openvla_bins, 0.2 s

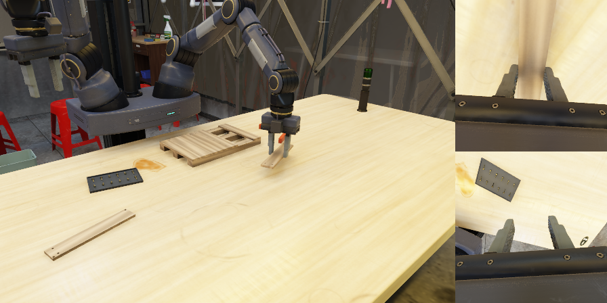R -419 -146 786, -1 89 45, -50 39 -78, 50. L 161 2 1077, -1 93 38, 89 18 -42, 38. Base. Camera 477, 0 -92 -40

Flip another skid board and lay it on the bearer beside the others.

155 120 144 142 97 92 120 118 102 117 116 142 148 69 128 128 128
